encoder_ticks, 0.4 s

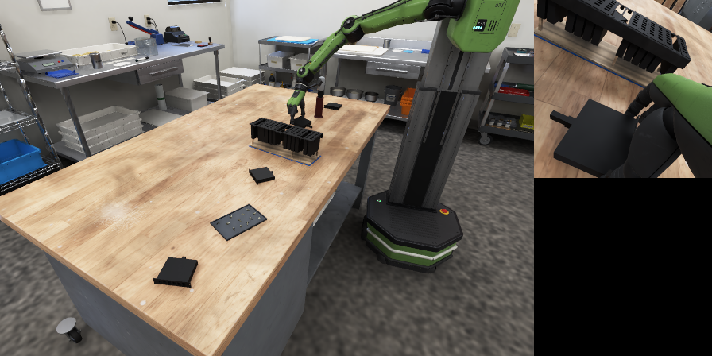R joints -50 67 48 32 90, 160 -679 57, 5 12 -99, 91 -41 0, 49, tips 15 4 125, 15 90 126, 6 45 63, -10 43 56. Torso joints 777. Base. Camera 1540 -408 606, -80 -25 -54, -30 95 0
1483,2805,2598,2415,3073,49,15,4,125,15,90,126,6,45,63,-10,43,56,777,0,0,2048

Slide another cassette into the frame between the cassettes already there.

1485,2802,2601,2410,3070,34,17,34,122,17,61,123,6,45,63,-10,43,56,797,0,0,2048
